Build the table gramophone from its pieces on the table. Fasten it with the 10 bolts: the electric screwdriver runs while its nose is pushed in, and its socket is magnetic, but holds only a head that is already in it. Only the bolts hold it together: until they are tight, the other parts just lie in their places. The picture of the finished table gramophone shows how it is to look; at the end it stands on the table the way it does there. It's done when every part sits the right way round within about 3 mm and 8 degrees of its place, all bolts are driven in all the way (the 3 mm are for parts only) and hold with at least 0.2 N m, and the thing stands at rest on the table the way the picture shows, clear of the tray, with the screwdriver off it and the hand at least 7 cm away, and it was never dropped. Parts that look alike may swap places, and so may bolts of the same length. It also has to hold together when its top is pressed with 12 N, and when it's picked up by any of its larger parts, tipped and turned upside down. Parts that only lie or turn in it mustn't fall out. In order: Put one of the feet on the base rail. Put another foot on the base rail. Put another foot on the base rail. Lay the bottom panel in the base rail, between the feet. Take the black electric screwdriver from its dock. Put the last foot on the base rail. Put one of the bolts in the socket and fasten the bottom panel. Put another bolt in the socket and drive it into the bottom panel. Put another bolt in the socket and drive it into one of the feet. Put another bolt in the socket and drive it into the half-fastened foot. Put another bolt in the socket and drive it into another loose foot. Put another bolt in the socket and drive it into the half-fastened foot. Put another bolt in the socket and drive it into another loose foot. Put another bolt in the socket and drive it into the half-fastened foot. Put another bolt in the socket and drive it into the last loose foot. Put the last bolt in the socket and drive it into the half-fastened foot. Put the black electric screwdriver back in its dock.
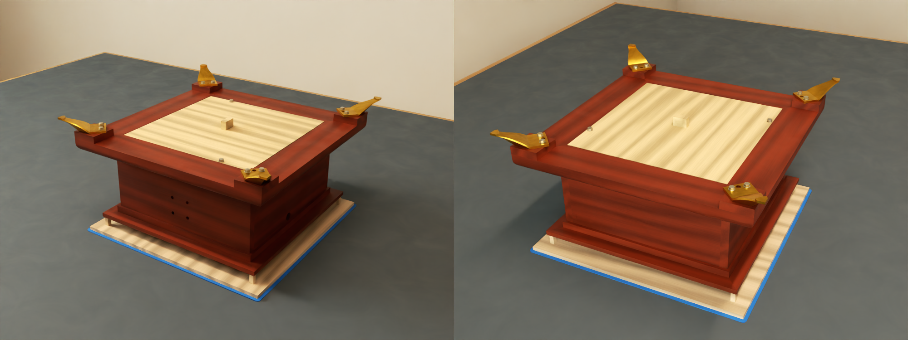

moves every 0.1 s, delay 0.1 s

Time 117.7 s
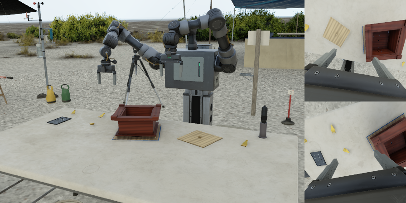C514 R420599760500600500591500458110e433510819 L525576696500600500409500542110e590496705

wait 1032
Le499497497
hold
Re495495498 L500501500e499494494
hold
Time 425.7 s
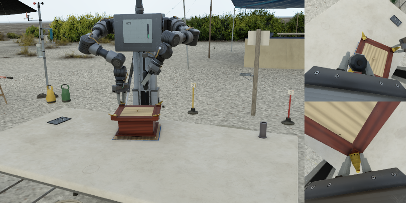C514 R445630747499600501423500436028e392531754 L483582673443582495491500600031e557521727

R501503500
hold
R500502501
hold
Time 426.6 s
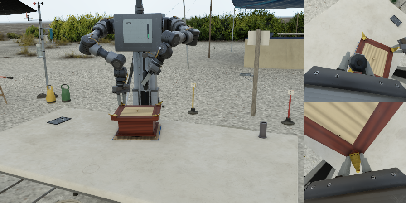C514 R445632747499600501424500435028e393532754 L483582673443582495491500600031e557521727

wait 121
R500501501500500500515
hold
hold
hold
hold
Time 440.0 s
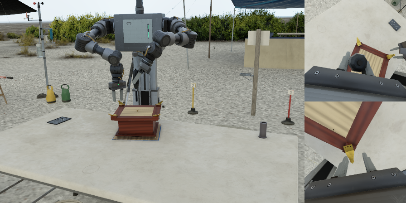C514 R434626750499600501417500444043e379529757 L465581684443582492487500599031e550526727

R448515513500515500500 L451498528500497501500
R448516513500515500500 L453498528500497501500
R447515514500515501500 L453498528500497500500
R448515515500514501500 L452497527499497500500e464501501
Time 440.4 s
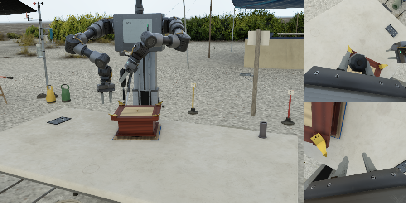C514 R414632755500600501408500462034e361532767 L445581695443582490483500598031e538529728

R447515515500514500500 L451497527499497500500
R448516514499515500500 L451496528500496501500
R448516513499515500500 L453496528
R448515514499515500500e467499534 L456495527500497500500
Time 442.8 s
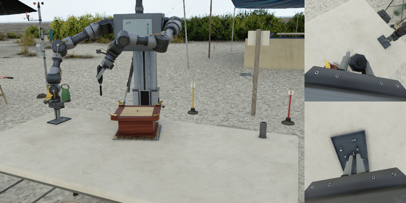C514 R324665779500600500412500547009e330542811 L412580714444581485475501597031e512529732

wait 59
R502501499500498500500
R503502498500496499500
R503503498
R501503500
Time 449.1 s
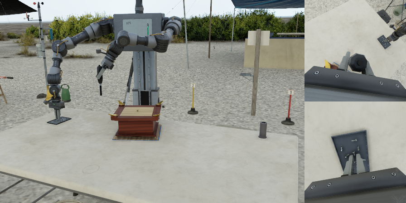C514 R325666778500600500410500544009e331542810 L412580714444581485475501597031e512529732

R501505501
R501505501
R500505500
R500504500
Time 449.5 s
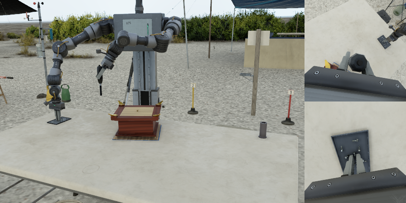C514 R325668778500600500410500544009e332544809 L412580714444581485475501597031e512529732

R500503500
R500502501
hold
hold
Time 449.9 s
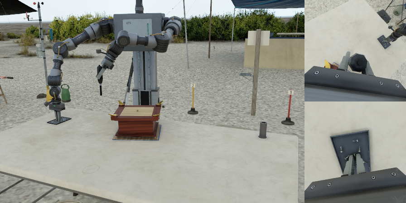C514 R325668778500600500410500544009e332545809 L412580715444581485475501597031e512529732

R500501501500500500491
hold
hold
hold
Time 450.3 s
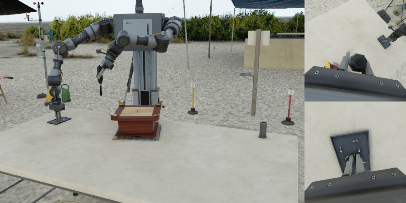C514 R325668778500600500410500544002e332545809 L412580715444581485475501597031e512529732

L500499500
hold
hold
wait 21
R502499500
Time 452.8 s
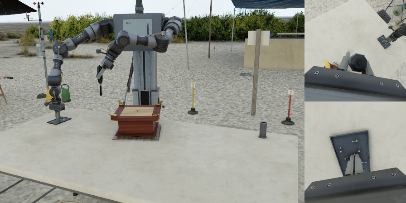C514 R325668778500600500410500544002e332545809 L412580714444581485475501597031e511529732

R503493499499499500500
R508486494497497498500
R517479488494494496500
R527477480490491494500
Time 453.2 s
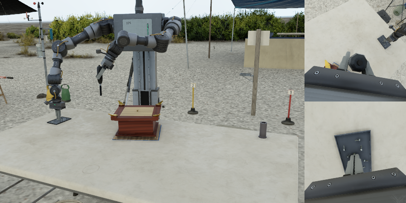C514 R328664776502600496408504540002e329541811 L412580714444581485475501597031e511529732

R538477475486488492500e490484509
R544478471483486491500
R548479469482485490500
R548479467480485491500
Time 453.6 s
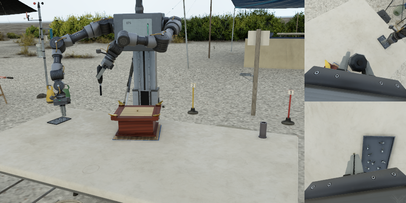C514 R344655765516596477404520520002e326536815 L412580714444581485475501597031e511529732

R548478468480486492500
R547477469479486493500
R547476468478486494500
R548476468477487495500
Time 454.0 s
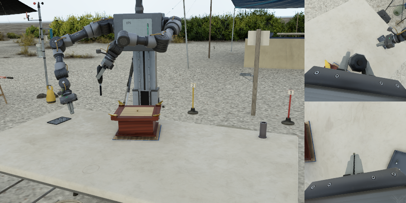C514 R362646751530584456405531494002e326537817 L412580714444581485475501597031e511529732

R549477468477488495500e506511494
R549477469477489496500
R548477468477489497500
R547476469476490498500
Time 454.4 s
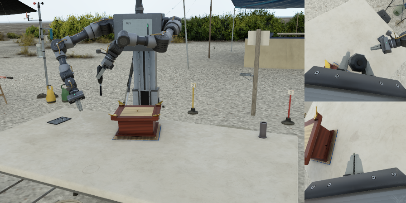C514 R381637738542566438409529469002e329542814 L412580714444581485475501597031e511529732

R546475470476491498500
R545474470475492498500
R546475470475492499500
R546477471475494499500
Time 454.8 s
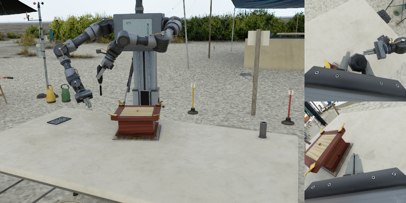C514 R399627726552542425415517451002e336551809 L412580714444581485475501597031e511529732

R543478474476495500500e527526482
R537482479480497500500
R527487484485498500500
R516493490491499500500
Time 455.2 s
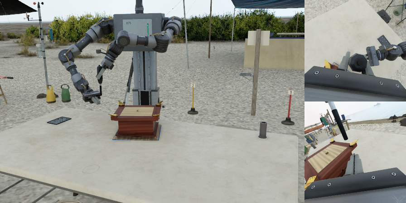C514 R414620717555521419417502444002e345559803 L412580714444581485475501597031e511529732

hold
hold
R500500501
hold
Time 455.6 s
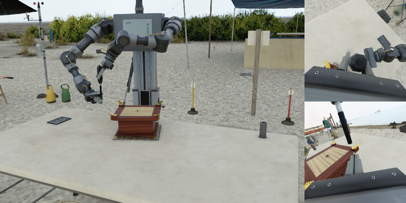C514 R415619716556518419418500443002e347561802 L412580714444581485475501597031e511529732

hold
hold
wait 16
L500499501500501500500
L500500502501509499500
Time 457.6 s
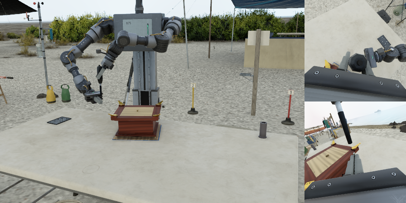C514 R415619716556518419418500443002e347561802 L412580714444581485475501597031e511529732

L499502503501520499500
L499506503500528499500
L499509504500530500500
L499509503500522501500
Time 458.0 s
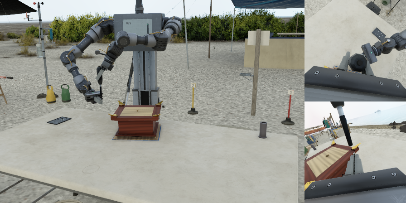C514 R415619715556518419418500443002e347561802 L412582716443582504508500600031e509526732

L500508501
L500505501
L501501501500500500500
L501499501
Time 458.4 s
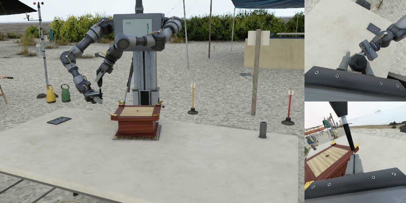C514 R415619716556518419418500443002e347561802 L411585716443582510517500599031e507526733

R500499500
hold
L500499500
hold
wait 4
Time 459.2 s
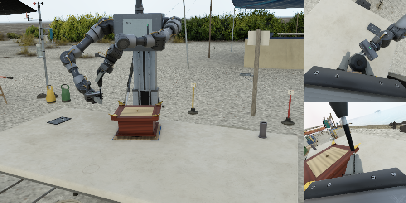C514 R415619715556518419418500443002e346561802 L411585716443582510517500599031e507526733

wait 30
L500500501
L499501501
L499502501
L499503500
L500503500
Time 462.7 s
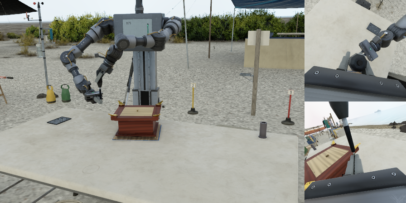C514 R415619715556518419418500443002e346561802 L411586716443582510517500599031e506526733

L501503500
L501502500
L501501500
L500501500500497500500
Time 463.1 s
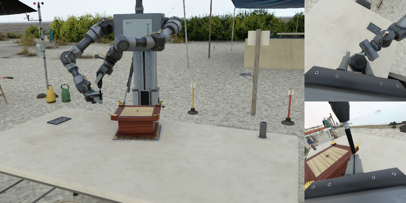C514 R415619715556519419418500443002e346561802 L411587716443582510517500599031e506527733

L500501499500490500500e508505499
L501501499500484500500
L501500498500482500500
L501500498500481501500
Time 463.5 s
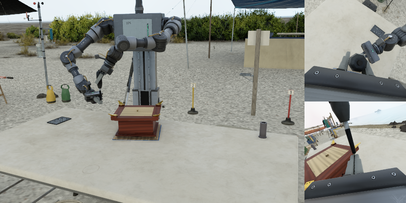C514 R415619716556519419418500443002e346560802 L411587715442582499499500600031e510530733

L500500498500481500500
L500501498500481500500
L500501498500481500500
L501501498500481500500
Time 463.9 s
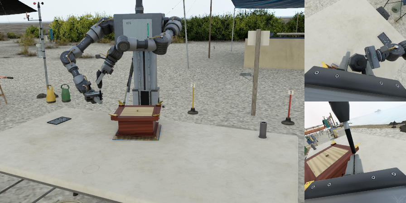C514 R415619715556519419418500443002e346560802 L411587714444582484473500596031e510534734

L501500498500481500500
L501500498500481500500
L501500498500481500500
L501500499500481500500
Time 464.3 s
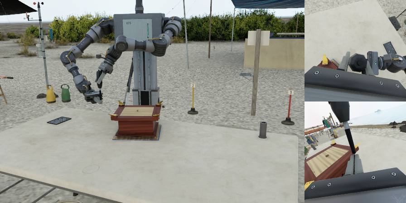C514 R415619715556519419418500443002e346560802 L412587713451582470449500586031e508536735

L501501499500481500500
L501501499500482500500
L501501498500483500500e486500506
L501501499500486501500
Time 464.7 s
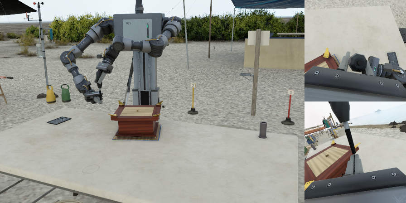C514 R415619715556519419418500443002e346560802 L412587712459582459429500571031e502537738

hold
L501501500500497500500
hold
hold
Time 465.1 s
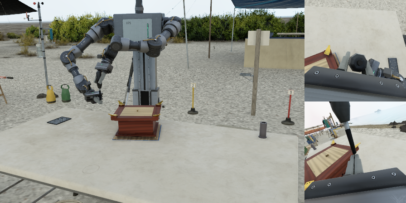C514 R415619715556519419418500443001e347560802 L412587712462581456424500565031e500537739

hold
L500501501500501500500
hold
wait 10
L501500500
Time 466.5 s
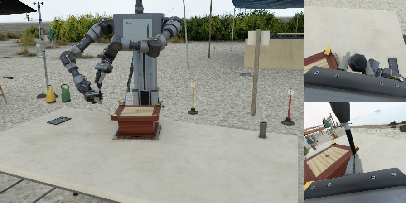C514 R415619715556519419418500443001e347560802 L412587712462581456424500565031e500537739

L502499500
L502498501
L502498501
hold
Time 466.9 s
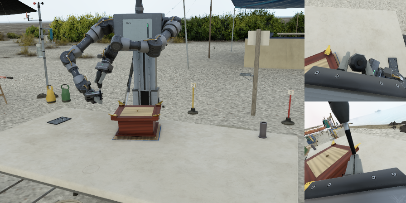C514 R415619715556518419418500443001e347560802 L413587712462581456425500566031e501537739

L501500500
L500501500500501500500
L500501501500507500500
L500501502500514499500
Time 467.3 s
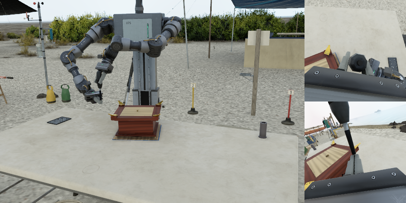C514 R415619715556519419418500443002e347560802 L412587713460581458427500568031e502537738

L500500502500518500500
L500500502499519500500
L499500503499520499500
L499500503499519499500
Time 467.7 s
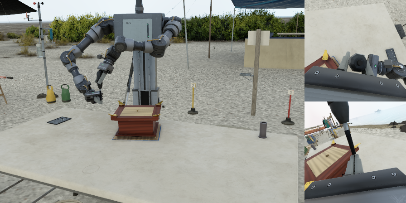C514 R416619715556519419418500443002e347560802 L412587713451581469446500584031e508537736

L499500503500519499500e508492494
L499500503500519499500
L500499503500519499500
L501499503500519499500
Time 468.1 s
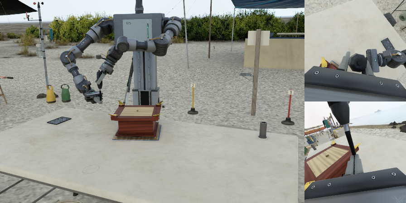C514 R415619715556518419418500443002e346561802 L411588714445581482470500595031e511534734

L501499503500519500500
L501499503500519499500
L501499503500519499500
L501498503500518499500
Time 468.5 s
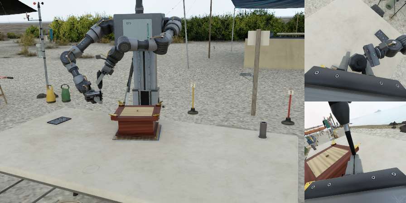C514 R416619715556518419418500443001e346561802 L411588715442581498496500600031e511531733

L501499503499517499500
L501499503499516499500
L501499502500510499500
L501499500500504499500
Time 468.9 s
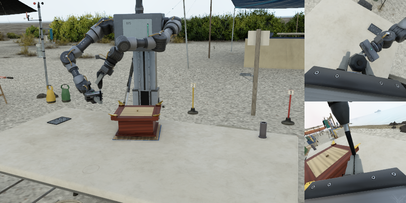C514 R415619715556518419418500443002e346561802 L411588716442581510517500599031e508528733

hold
hold
hold
hold
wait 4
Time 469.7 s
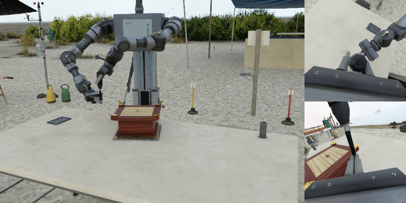C514 R415619715556518419418500443002e346561802 L411588716442581510517500598031e507528733

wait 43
R500500501500500500514
R500500501500500500510
hold
hold
R500500501 L501498501
R497502505501500499500 L504496500
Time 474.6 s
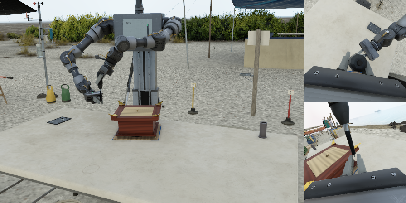C514 R415619716556518419418500443012e346561802 L411588716443582510517500599031e507527733

R492504509503501498500 L510493497500498500500
R483508515509502495500 L522492491500496500500
R474513519516504492500 L535493487500495500500
R465517522525507488500 L547497483500493499500
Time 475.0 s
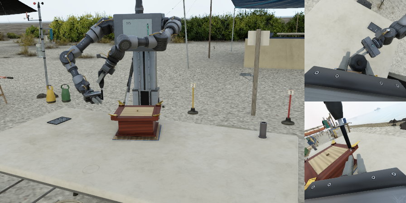C514 R411622720555522420417509445012e342559807 L417586714443582508514500599031e515528730

R460519522532511485503 L553500480500492499500e551504492
R455519522536514483500 L556502477500491500500
R455519523536516483500e478473514 L555501477500492500500
R454519523536519484495 L556502478500491500500
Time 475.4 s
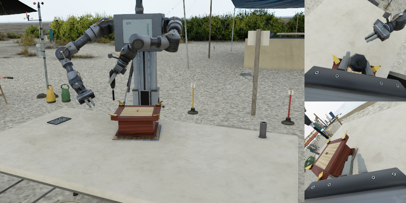C514 R395629729550544426416546470015e333550814 L438586705443582501502500600031e536530728

R455519523535521485500 L554502480500491500500
R454519523534523487500 L555504480500491500500
R454518522533525488500 L555503479500492500500
R454519522532528490500 L554505478500491500500
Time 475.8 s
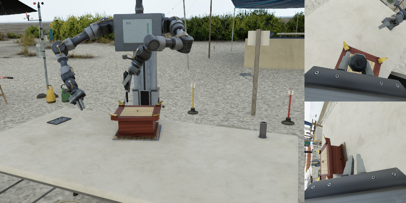C514 R376637738542567439427565521009e328542818 L459587696443582494490500600031e554532730

R455518521531529491500 L550508480500491500500
R453519522530531493500 L541514484500492500500
R452519523529532494500e498492495 L530518489500493501500
R452519524527534496500 L517522494500494501500e512510507
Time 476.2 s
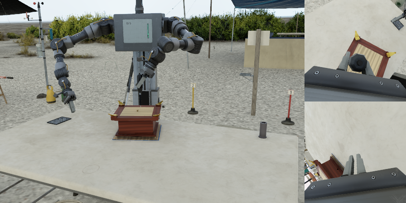C514 R358645747530585456455553572009e326538818 L478591689444582488479500598031e566534733

R453519524526535498500 L507521497500496500500
R452519525524536500500 L502518499
R453519524523536502500 L500513501
R454517523521536504500 L501509501
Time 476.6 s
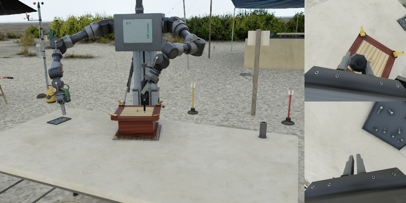C514 R339652757516596476499525597009e327539815 L481600687444582485475500597031e567538735

R458515521519534506500 L501505501
R465515518515530507500 L501502500
R474516514511523506500
R483517509507515504500
